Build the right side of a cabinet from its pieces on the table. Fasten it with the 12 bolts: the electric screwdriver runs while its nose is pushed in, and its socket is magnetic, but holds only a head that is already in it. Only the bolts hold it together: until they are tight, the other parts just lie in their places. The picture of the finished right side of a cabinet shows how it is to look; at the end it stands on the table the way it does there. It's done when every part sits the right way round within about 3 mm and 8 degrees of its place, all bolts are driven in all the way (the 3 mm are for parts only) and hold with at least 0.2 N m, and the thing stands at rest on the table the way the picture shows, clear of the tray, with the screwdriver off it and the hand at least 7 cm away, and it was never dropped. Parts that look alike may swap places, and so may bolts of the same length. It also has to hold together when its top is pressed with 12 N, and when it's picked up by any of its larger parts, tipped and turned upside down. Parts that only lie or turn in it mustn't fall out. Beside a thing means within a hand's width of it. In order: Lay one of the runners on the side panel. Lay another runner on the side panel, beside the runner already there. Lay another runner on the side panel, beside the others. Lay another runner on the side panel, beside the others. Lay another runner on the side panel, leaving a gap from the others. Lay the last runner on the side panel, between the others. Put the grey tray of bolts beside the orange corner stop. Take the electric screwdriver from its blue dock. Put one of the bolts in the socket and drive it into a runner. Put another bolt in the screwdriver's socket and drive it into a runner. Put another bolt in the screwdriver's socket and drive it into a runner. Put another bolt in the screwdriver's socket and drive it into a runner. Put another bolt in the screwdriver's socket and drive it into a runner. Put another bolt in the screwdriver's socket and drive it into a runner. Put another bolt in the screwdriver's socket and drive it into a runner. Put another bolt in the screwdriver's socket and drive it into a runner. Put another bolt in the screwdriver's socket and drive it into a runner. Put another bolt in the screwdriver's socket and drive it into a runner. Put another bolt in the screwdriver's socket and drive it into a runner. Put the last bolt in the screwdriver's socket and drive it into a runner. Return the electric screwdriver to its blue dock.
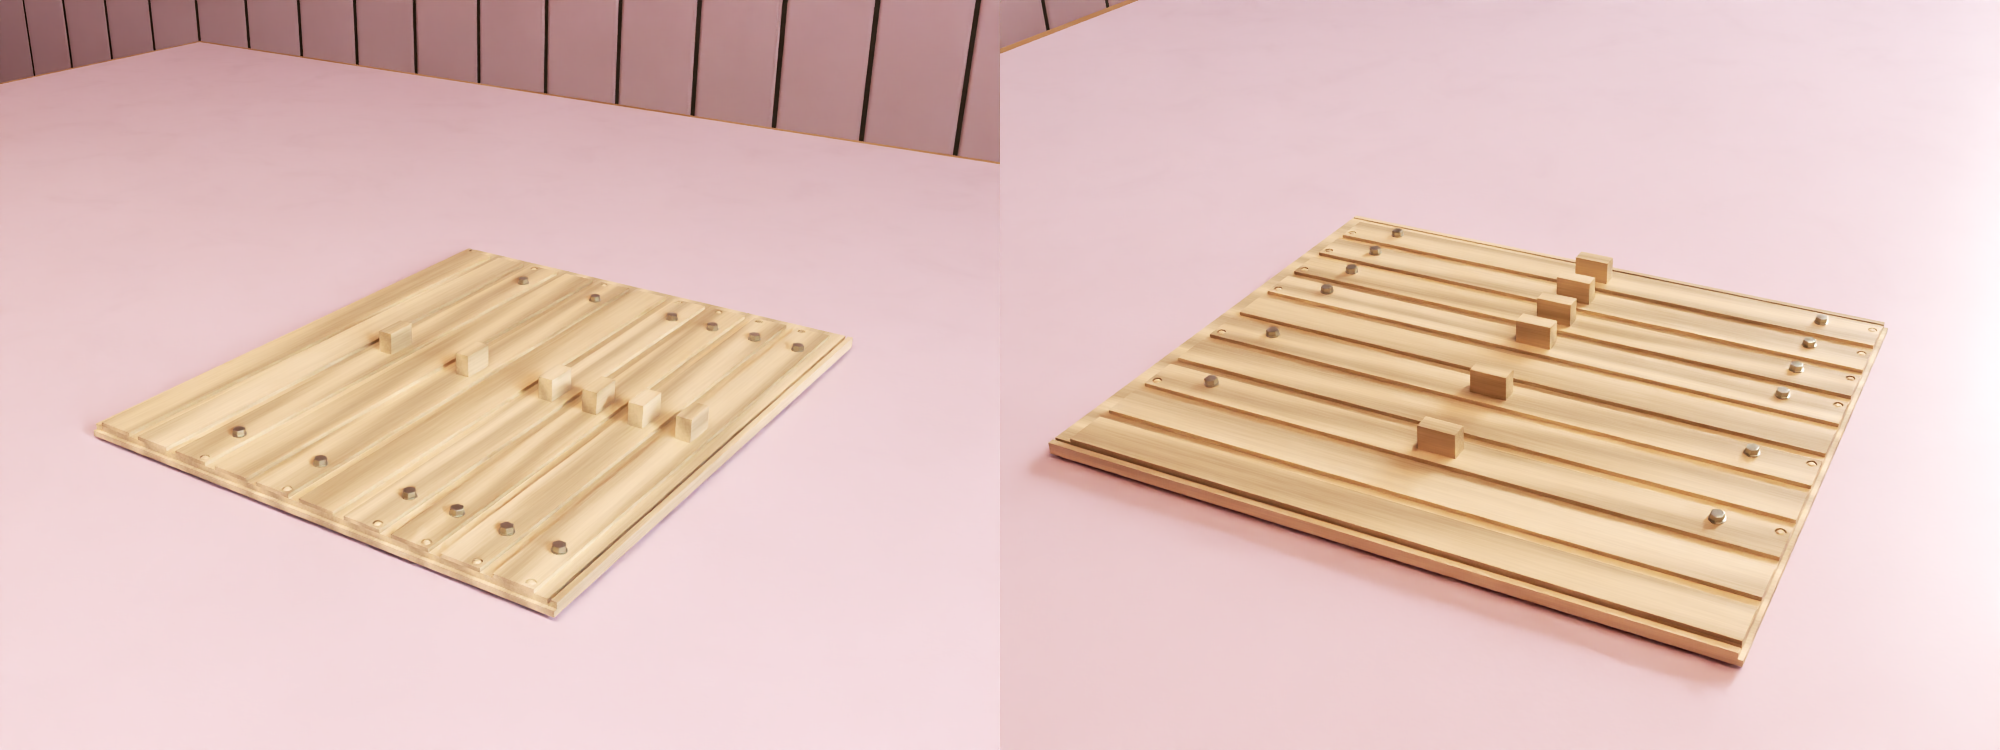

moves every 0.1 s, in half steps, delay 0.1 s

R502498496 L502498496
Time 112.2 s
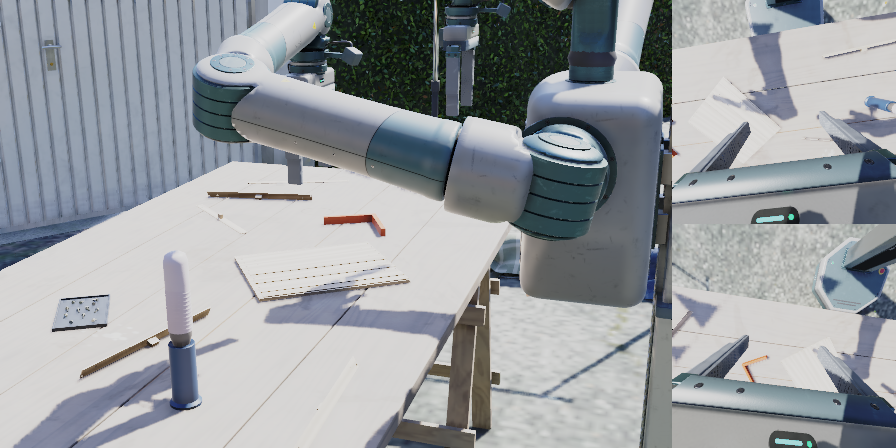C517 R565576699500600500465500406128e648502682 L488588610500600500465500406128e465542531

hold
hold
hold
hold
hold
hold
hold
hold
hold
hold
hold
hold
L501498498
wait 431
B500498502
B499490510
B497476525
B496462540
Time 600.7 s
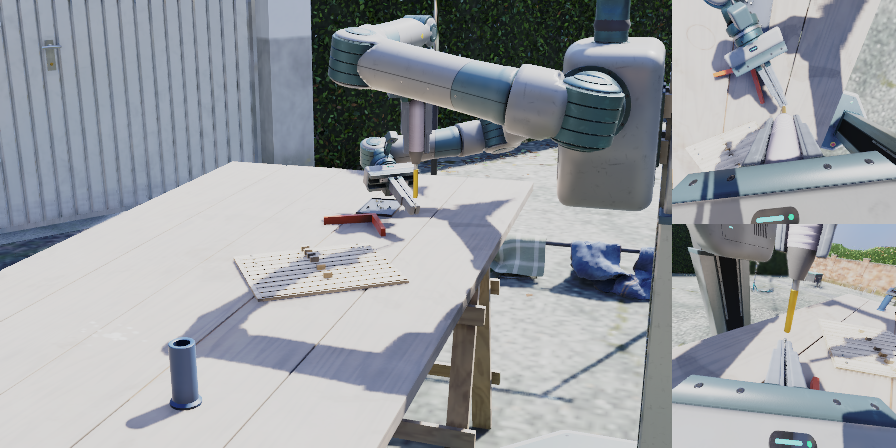C517 R545639729531531410406500467002e608607800 L545605728500600500600500504035e511542651

R500498500 L502514496
L502510496
L502506496
L502504496
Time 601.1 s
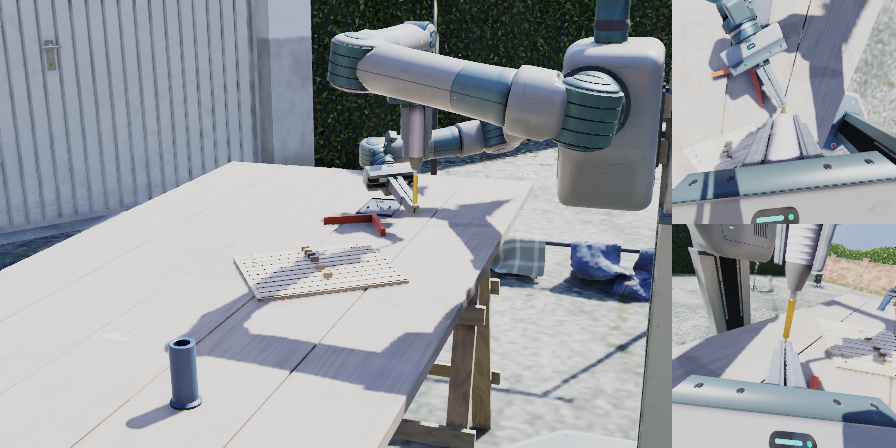C517 R545639729531531410406500467002e608607800 L545608728500600500600500504035e510544651

hold
R500496496
hold
R503492495
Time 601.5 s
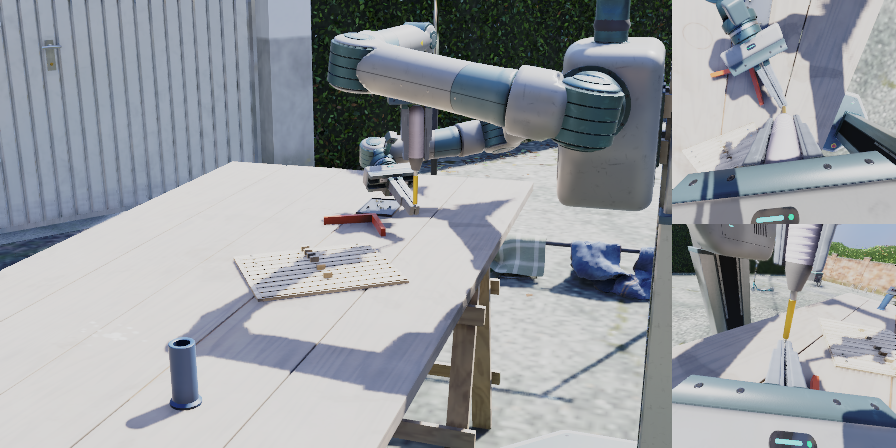C517 R545640729531532410406500467002e608607800 L545608728500600500600500504035e510544651

R503492495
hold
R502494496506500501500
R500494500513500504500 L500500496
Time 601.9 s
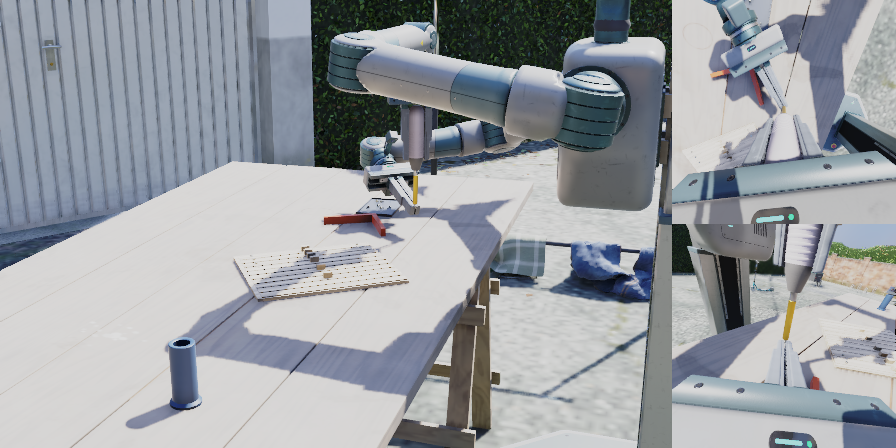C517 R545639729531532410406500467002e608607800 L545608728500600501600500504035e510544651

R499494502521500506500
R500494504525500508500
R500494504525500508500
R499494506522500509500
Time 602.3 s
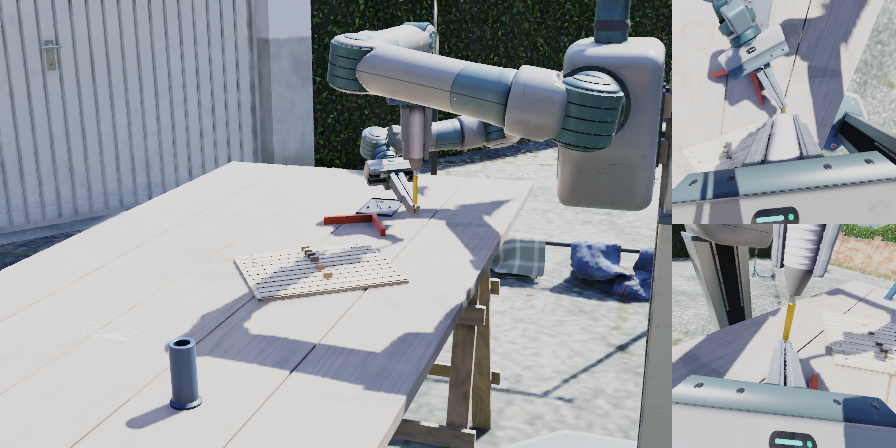C517 R545639729529544415406500467002e608603802 L545608728500600501600500504035e510544650

R500494504517500506500 L502500496
R499494502511500505500
hold
hold
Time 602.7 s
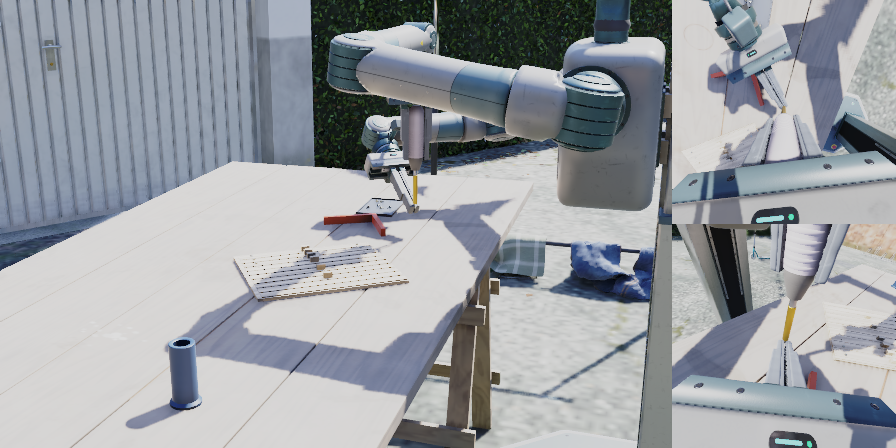C517 R544639730527554420405500467002e608600804 L545608728500600501600500504035e510544650

L502500496498500499500
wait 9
L503498495498482499500
L503498495498448499500
R501496498 L504498496498414499500
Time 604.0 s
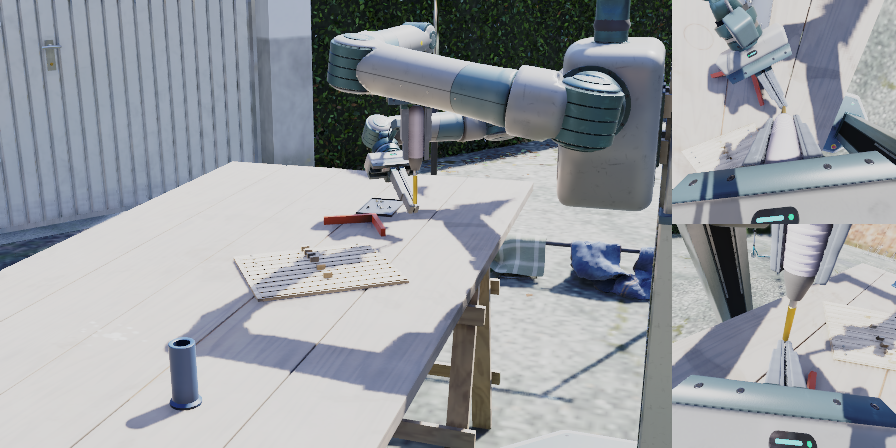C517 R544639730527554420405499467002e608599804 L545608728500600501600500506035e510544650

L504498496498396499500
L504498496498422499500
L504498497498490499500
L502496496500558500500
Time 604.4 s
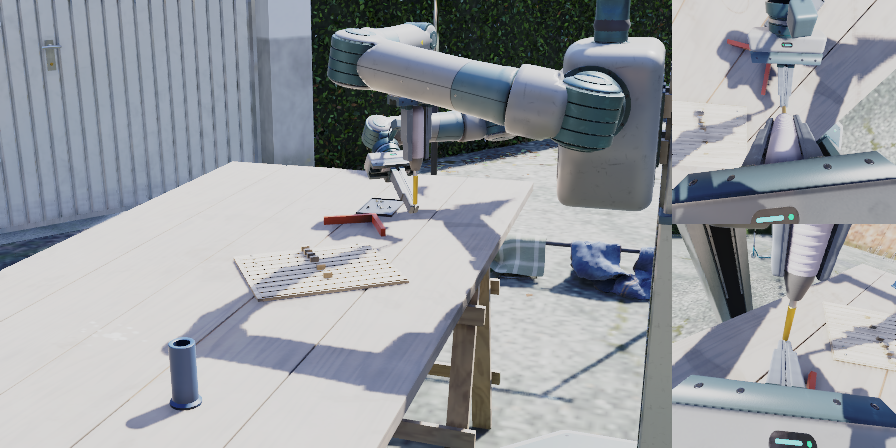C517 R544639730527554420405499467000e608599804 L545608728500600501584500554035e510542650

L500496496500598500500
L500496496500610500500
L499494497498612499500
L499496497498612499500
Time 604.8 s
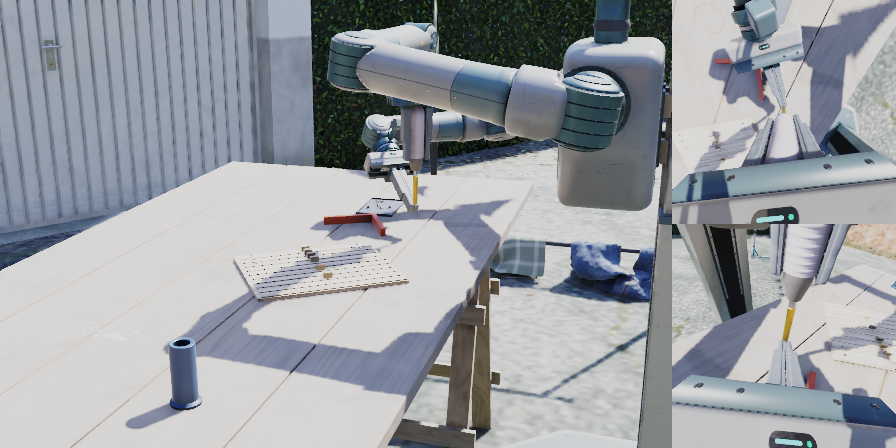C517 R544639730527553420405499467000e608599804 L545608728500600501599500515035e510544650

L499496497498612499500
L501494498500588500500
L502494496500534500500
L502492496500492500500
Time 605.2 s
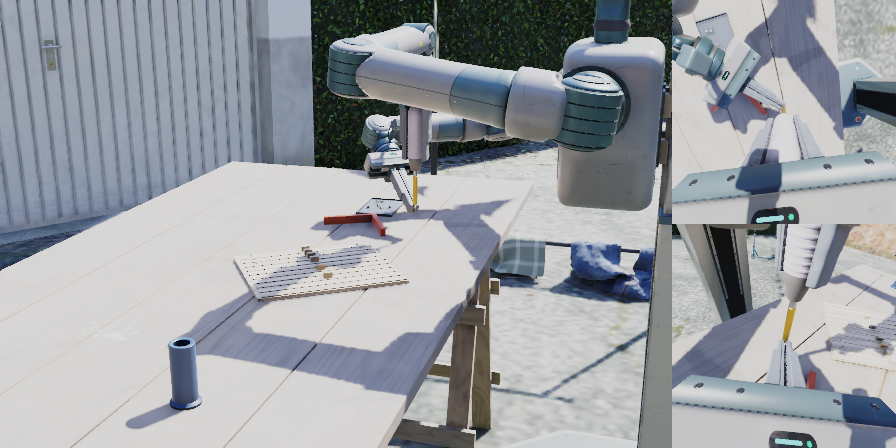C517 R544639730527553420405499467002e608599804 L545608728501600501588500453035e510547651

L502492496500478500500
hold
hold
hold
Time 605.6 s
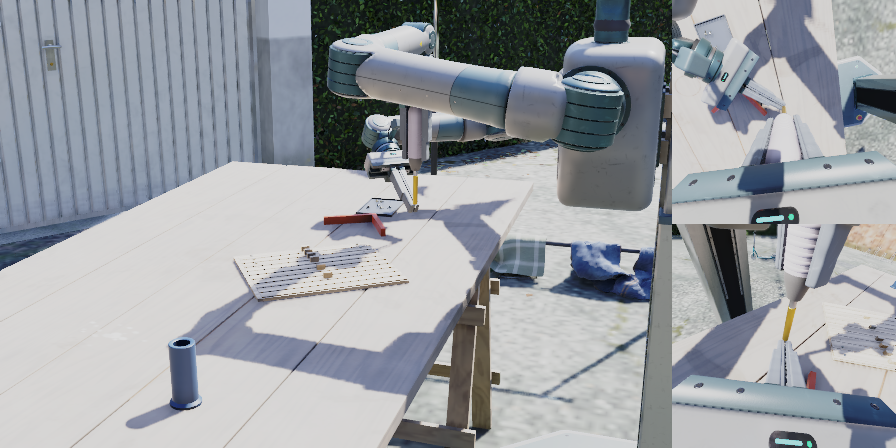C517 R544639730527553420405499467001e608599804 L545608728501600501590500457035e510546651

L501494498
hold
hold
hold
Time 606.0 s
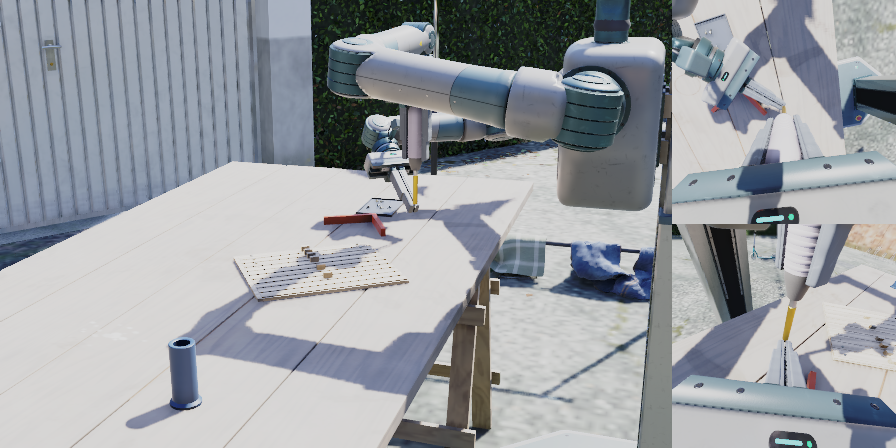C517 R544639730527553420405499467002e608599804 L545608728501600500590499457035e510546651

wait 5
L501494498500510500500
R504498497504500500500 L501496498500548500500
R503498499506500501500 L501498498500568500500
L502498496499524502500
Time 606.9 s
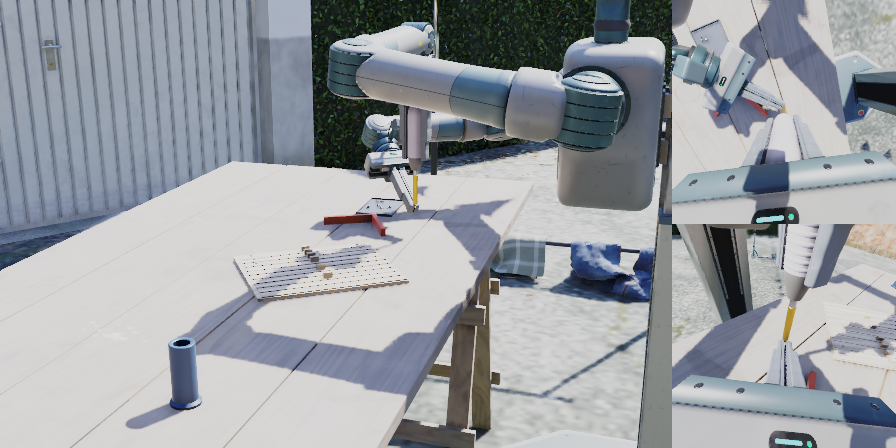C517 R544639730527554420405500467001e608599804 L545608728501600500584499445035e510547651

R501498498 L502498496501452503500
R501498498502500501500 L503498495499394502500
L503496495500370500500
L504496497500364500500
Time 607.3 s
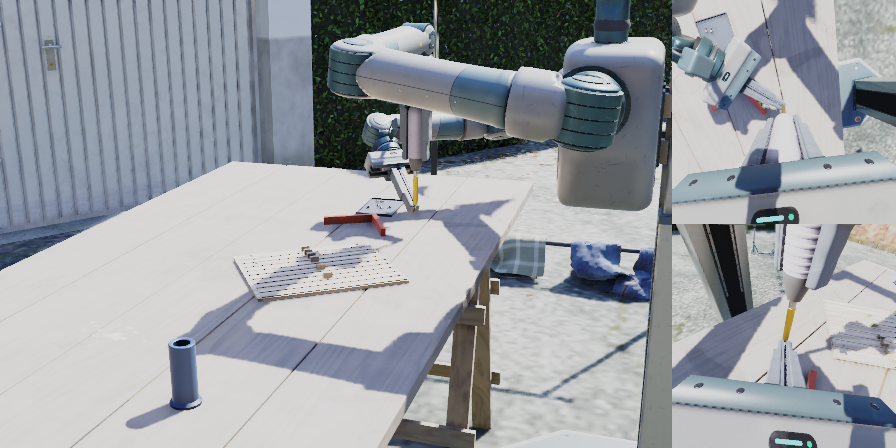C517 R544639730527556421405500467002e609599804 L545608728501600500595499468035e510547651

R501496498 L504496497500364500500
R502498496 L504496500501364503500
L504496497501384503500
R501498498 L502496496500532500500
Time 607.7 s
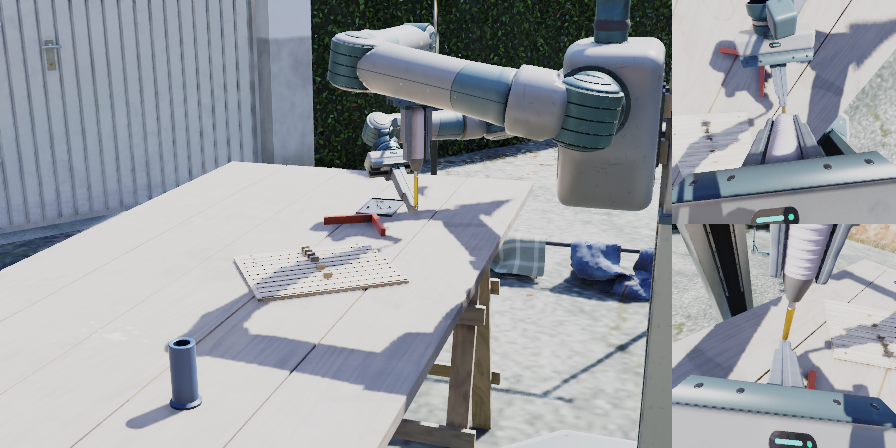C517 R544639730527556422405500467000e609599804 L545608728500600500589500545035e510543651

hold
R501498498
hold
hold
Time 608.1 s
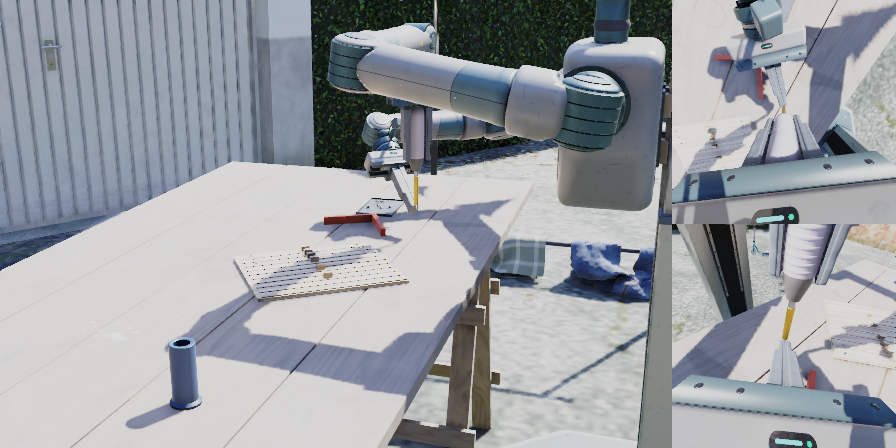C517 R544639730527556422405500467000e608599804 L545609728501600500597499524035e510544651

hold
R501498498500500500514
R501498498500500500510
hold
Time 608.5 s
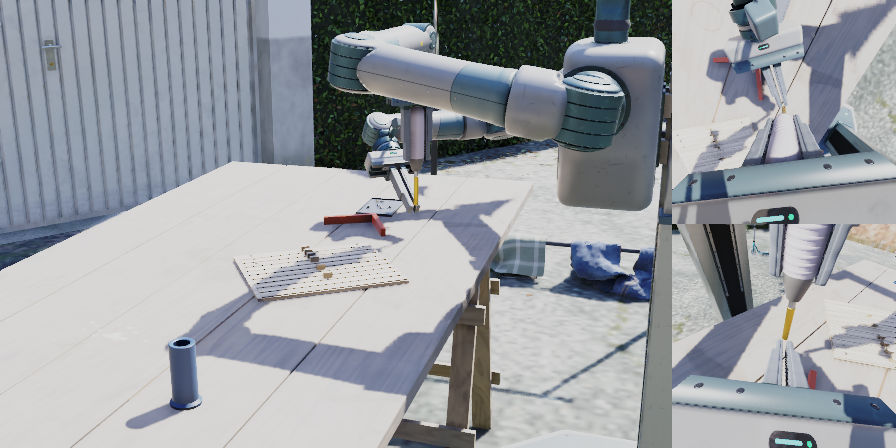C517 R544639730527556422405500467013e608599804 L545609728501600500597499523035e510544651

hold
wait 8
L501494498
L501492498
L501490498
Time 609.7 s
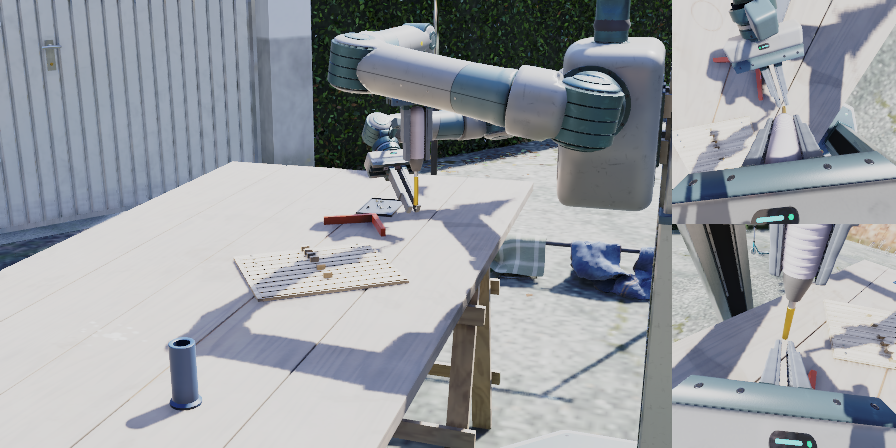C517 R544639730527556421405500467010e608599804 L545609728501600500597499523035e510544651

L501486498
L502482496
L502478496
L502476496
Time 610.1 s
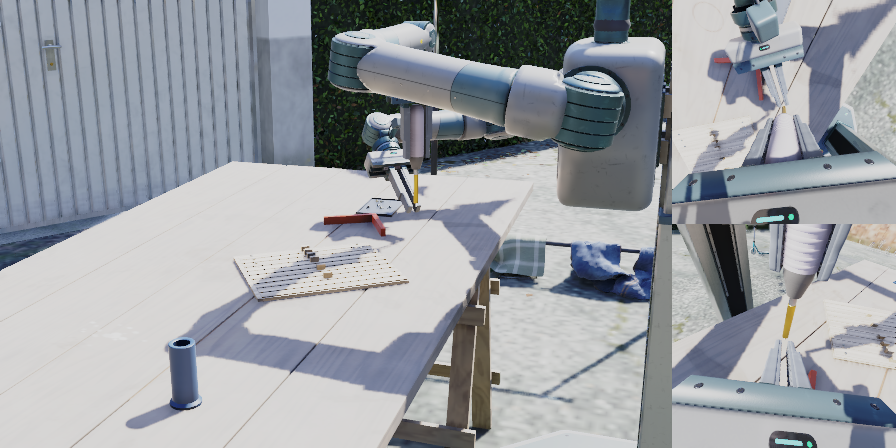C517 R544639730527556421405500467010e608599804 L545607728501600500597499523035e510543651

L499480497
L499484497
L501488498
hold
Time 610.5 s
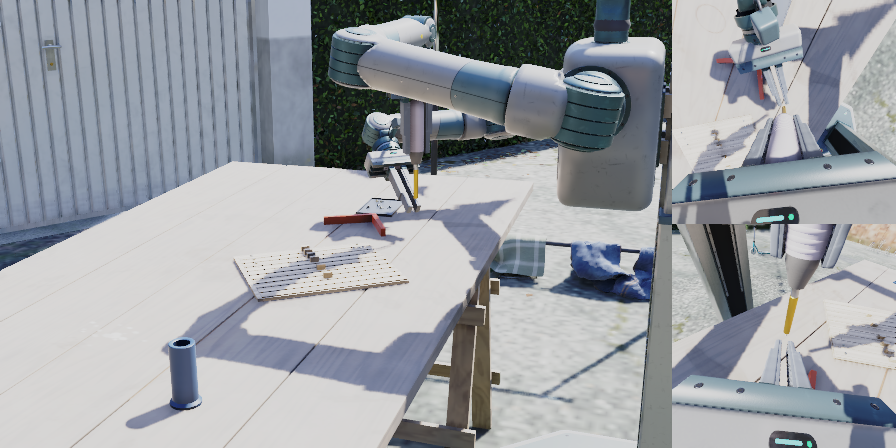C517 R544639730527556421405500467010e608599804 L545604728501600500597499523035e511542651

hold
L502496496
hold
hold
hold
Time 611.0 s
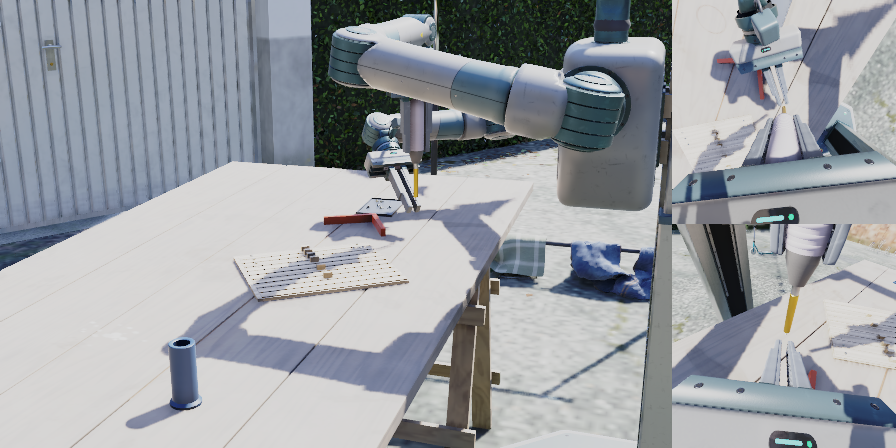C517 R544639730527556421405500467010e608599804 L545604728501600500597499523035e511541651

hold
hold
hold
hold
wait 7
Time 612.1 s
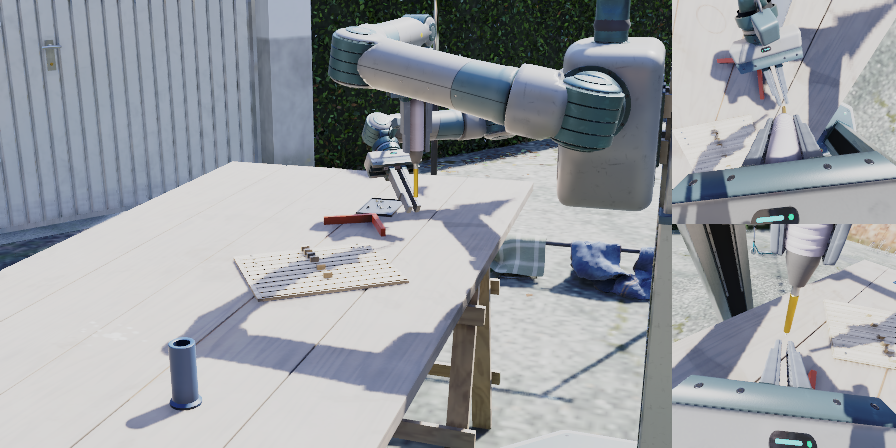C517 R544639730527556421405500467010e608599804 L545604728501600500597499523035e511542651

hold
hold
hold
hold
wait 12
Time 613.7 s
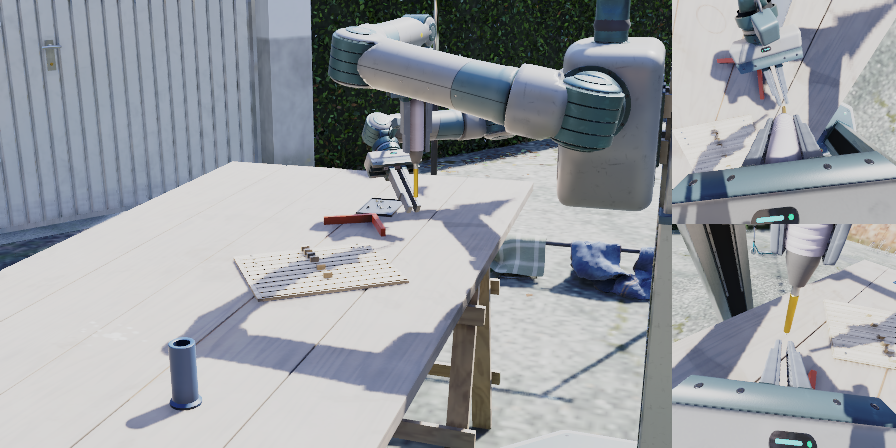C517 R544639730527556421405500467010e608599804 L545604728501600500597499523035e511542651

R500496500 L501494498
R498496508 L500490496
R493496523501500503500 L496486491
R488500541500496509500 L489486481500496500500
R483502556497486523500 L476494468500492500500
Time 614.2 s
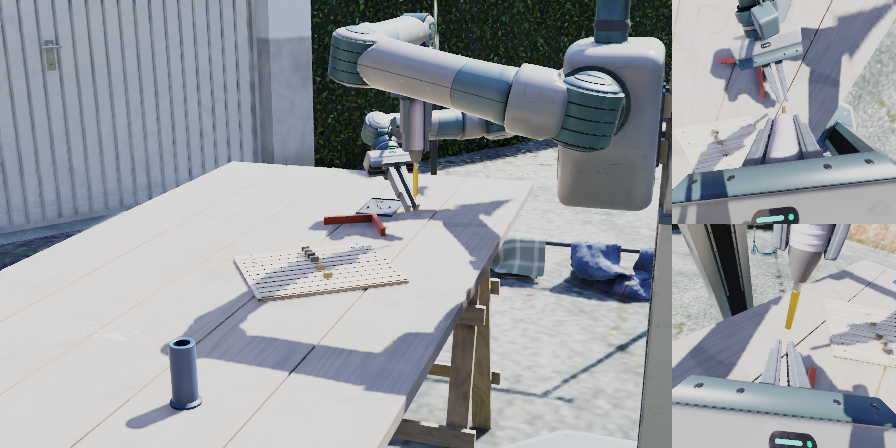C517 R544639733527556422405499467010e608598804 L545603728501600500597499523035e511541650

R481504566496474540503 L461506449500488500500
R478508572494458566500 L443518431500484500500
R480510573493444586495 L434528418500480500500
R481510571493434599500 L426536412500480500500
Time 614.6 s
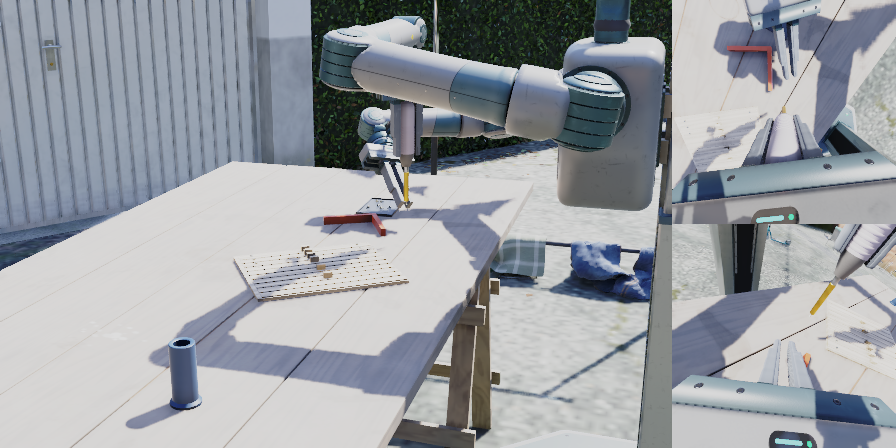C517 R540640744524560424416474453012e608598804 L537605719501600500595499530035e506542643

R481508571494426602500 L425540409500478500500
R480508573498422604500e505496503 L423540408500480500500
R480508573499418600500 L425538413500480500500
R481510573502416599500 L434538422500482500500
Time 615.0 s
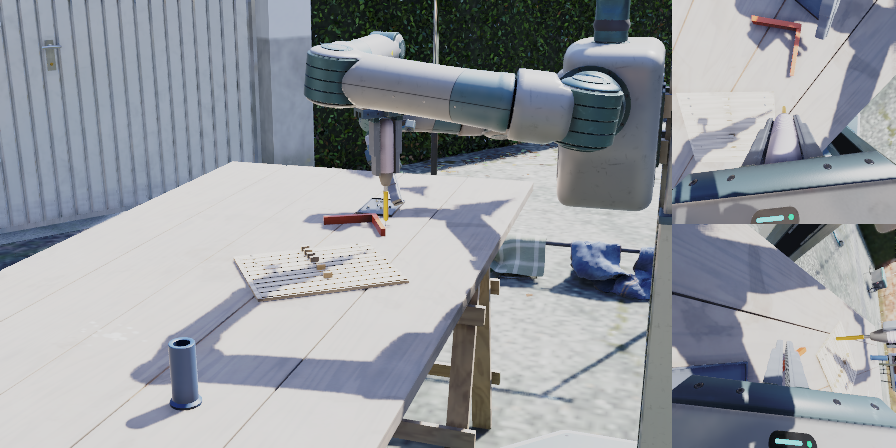C517 R536642756516569430470435430005e610599805 L524612704501600501591499542035e500547625

R481510571504414596500 L447536436500484500500
R480512573507410595500 L462530454499488502500
R478510572510408592500 L478522471
R478508572511406590500 L492514485
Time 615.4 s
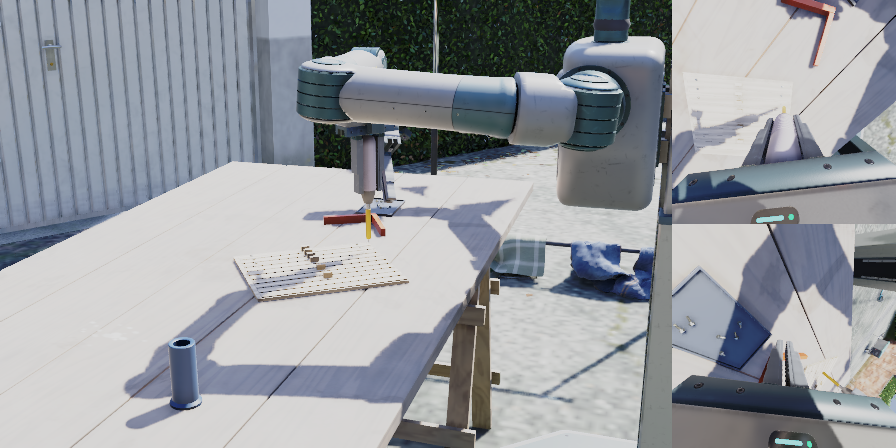C517 R532644769509577437544440433005e611598805 L516619694501600501587499550035e496551612

R477508569514406585500 L497506492
R480510568516408580500e498490504 L500502496
R481512560517418569500
R488514547514436552500
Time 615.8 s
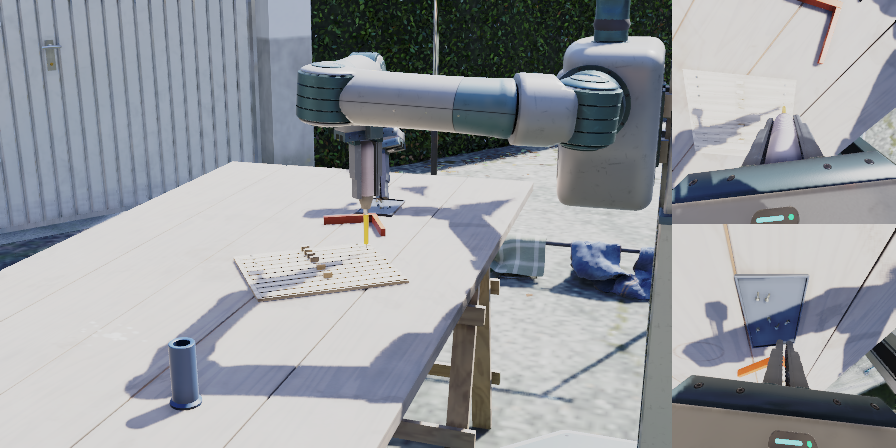C517 R528646781501584445593479469005e612598806 L515621693500600500587500550035e496553610

R493516532510456534500
R496514516506476519500
R499512506
hold
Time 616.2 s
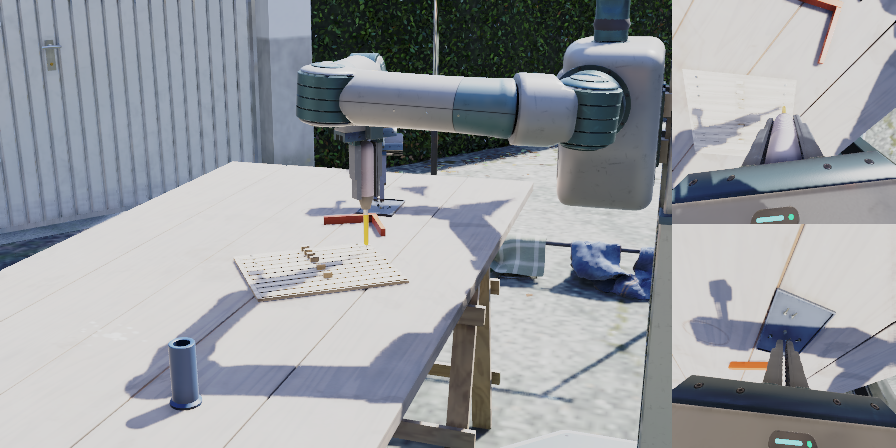C517 R527649787497586449600499493005e612597806 L515621693500600500587500550035e496553610

R503504499
hold
hold
hold
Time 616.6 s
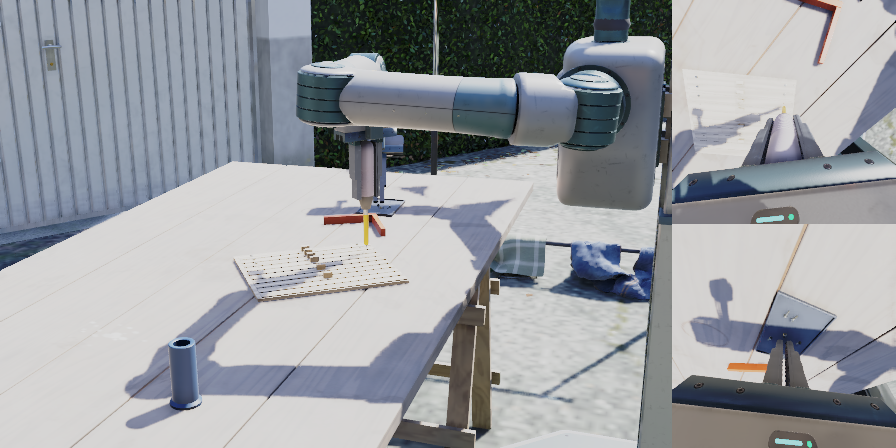C517 R527650787497586450600499493005e613598806 L515621693500600500587500550035e496553610

hold
hold
hold
hold
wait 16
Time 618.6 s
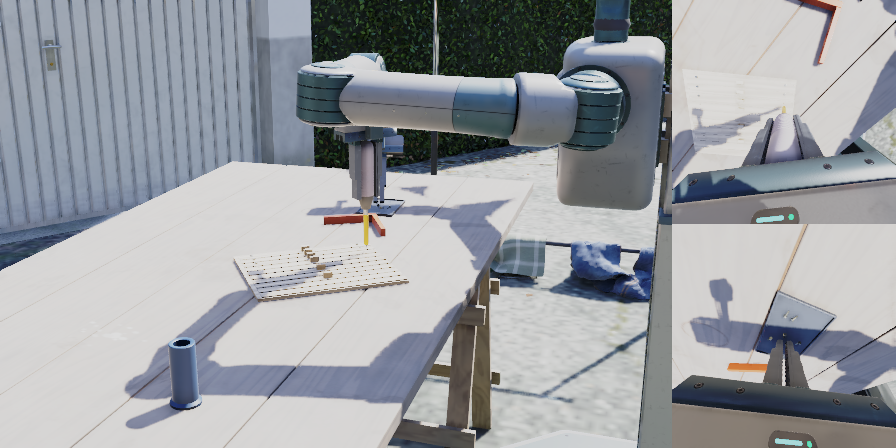C517 R527650787497586450600499493005e613598806 L515621693500600500587500550035e496553610

hold
hold
hold
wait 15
R500498496 L501498498
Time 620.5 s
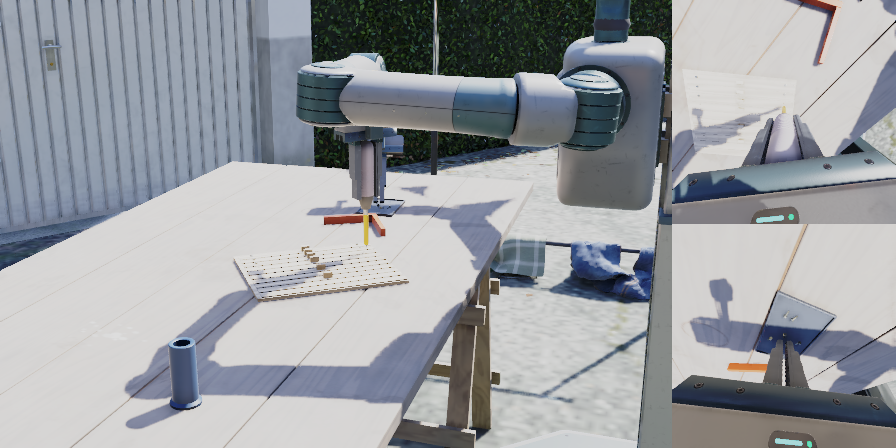C517 R527650787497586450600499493005e613598806 L515621693500600500587500550035e496553610

R500502496 L499500502
R499506497 L497504505
R499510497 L496508507
R499510497 L497510505
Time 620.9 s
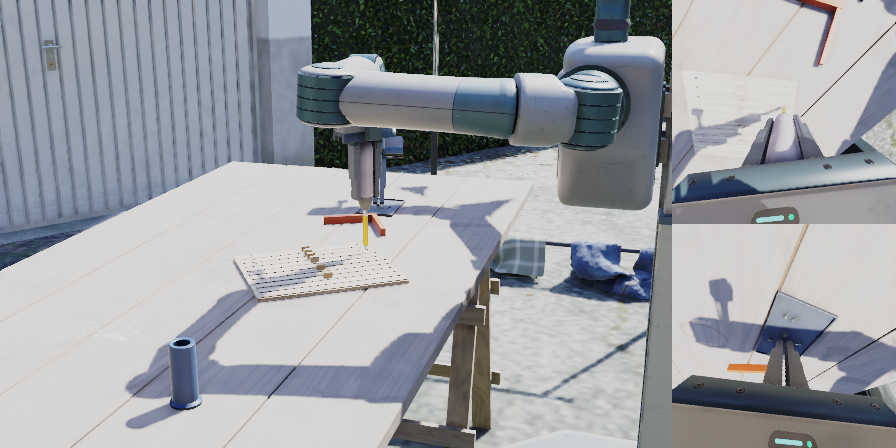C517 R527651787497586450600499493005e613598806 L514621694500600500587500550035e496553611

R502508496 L498510504502498501500
R502504496 L500508500
L498504499
L499506497
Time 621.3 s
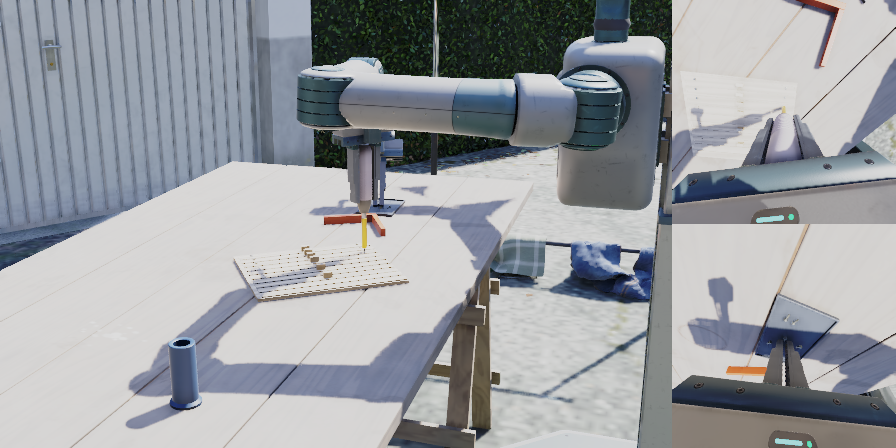C517 R527652787497586450600499493005e613599806 L514623695500600500586500551035e496554612

hold
hold
hold
hold
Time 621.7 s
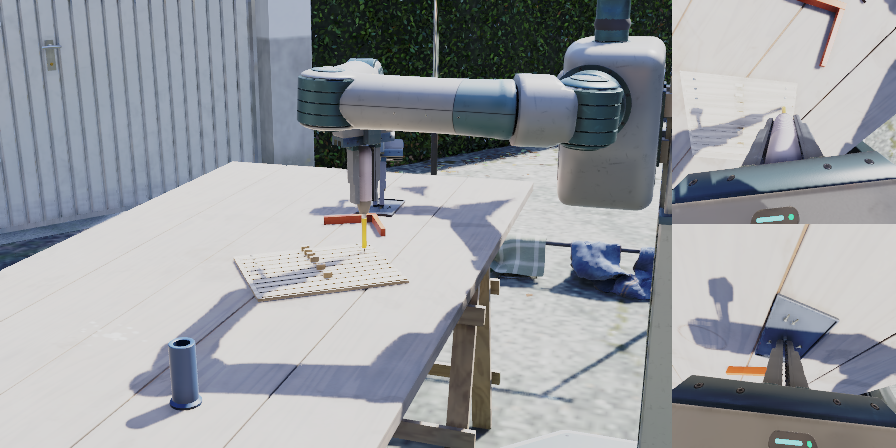C517 R527652787497586450600499493005e613599805 L514624695500600500586500551035e496555611

hold
hold
hold
L501502498
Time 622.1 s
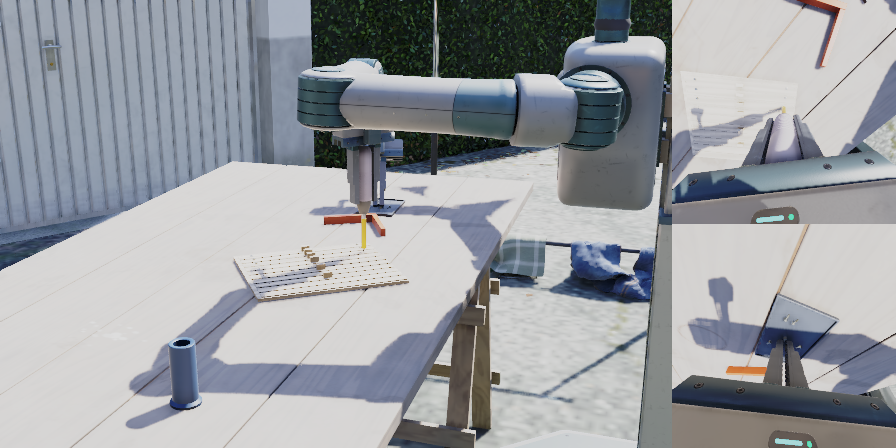C517 R527652787497586450600499493005e612599805 L514624695500600501586500551035e496555611

hold
L499500497
L497498496
L500498496
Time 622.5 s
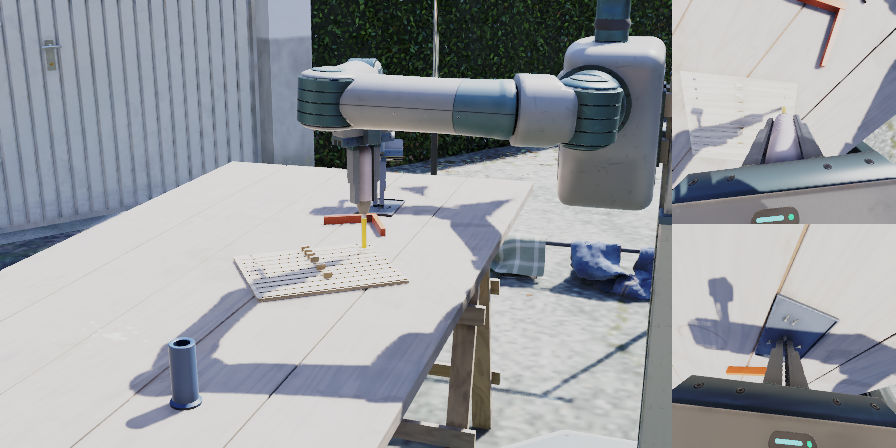C517 R527652787497586450600499493005e612599805 L514624695500600500586500551035e496555611

L503498495
L505500498
L504500502
L503500504
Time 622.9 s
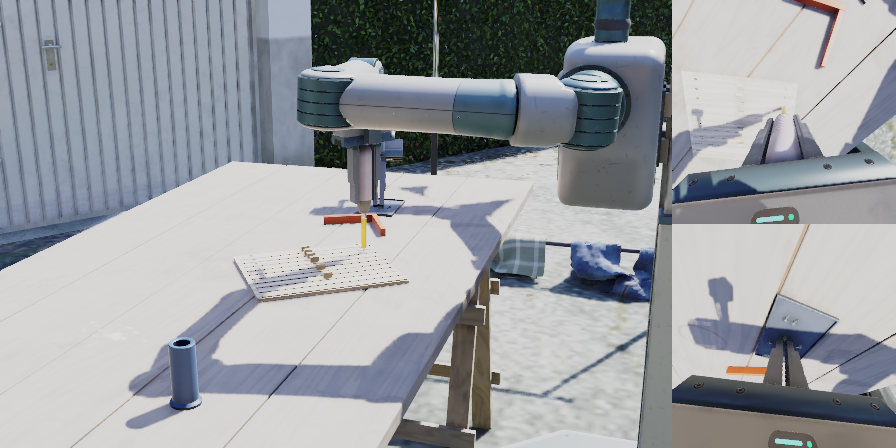C517 R527652787497586450600499493005e612599805 L514623694499600501586500551035e496555611

L498500504
L496500500
L495498497
L496494494
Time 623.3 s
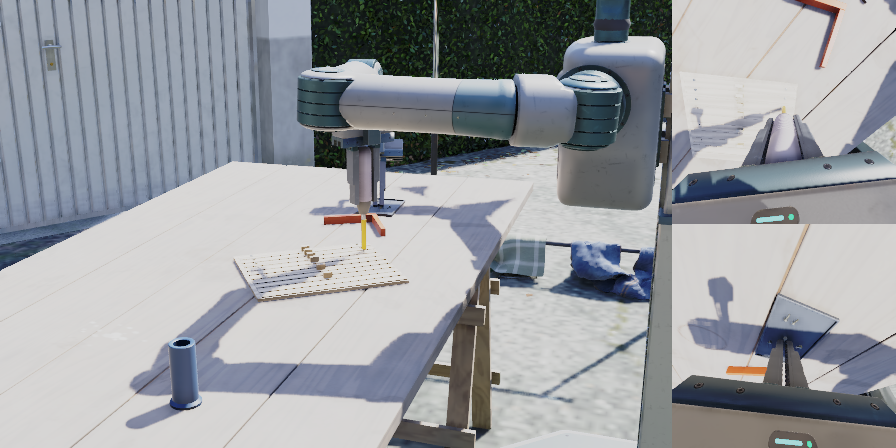C517 R527652787497586450600499493005e613599806 L513624695500600500586500551035e496555612

L499494493
L504494493
L504496496
L505496498
